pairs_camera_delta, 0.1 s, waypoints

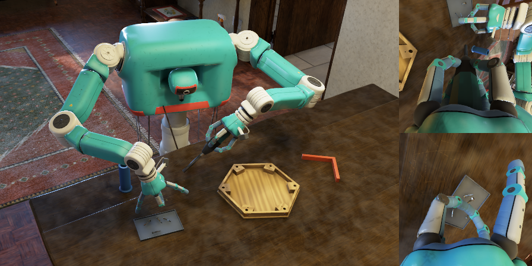R -124 231 1448, 29 75 60, 23 56 -80, 0, tips 0 -2 109, 86 0 116, 0 4 111, -86 0 116. L 46 38 1459, -70 67 24, -32 0 -95, 26, tips 0 20 122, 20 0 122, 0 -20 123, -20 0 122. Base. Camera 1104, 4 -81 -58

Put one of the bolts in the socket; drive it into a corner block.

R: position x=+22 y=+43 z=-14 rotation rx=-1.7 ry=-1.9 rz=+19.1 thumb thumb_x=+0 thumb_y=+1 thumb_z=-1 index index_x=-1 index_y=+0 index_z=+0 middle middle_x=+0 middle_y=-5 middle_z=-4 ring ring_x=+2 ring_y=+0 ring_z=+1 | L: position x=+1 y=-2 z=-1 rotation rx=+0.2 ry=+0.1 rz=-0.2 grip=-14 thumb thumb_x=+0 thumb_y=-25 thumb_z=-17 index index_x=-40 index_y=-7 index_z=-33 middle middle_x=-2 middle_y=+42 middle_z=-34 ring ring_x=+42 ring_y=-7 ring_z=-37 | base forward=+0 left=+0 turn_left=+0.0
